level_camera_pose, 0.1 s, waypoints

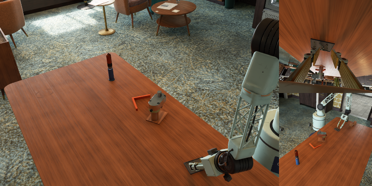R 223 1099 953, -30 73 62, -90 0 -44, 52. Base. Camera 1161, -3 57 82, 100 6 0
R556775488470573562410500456052 B500500500

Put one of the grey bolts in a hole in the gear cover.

R555775489456557570415500447052
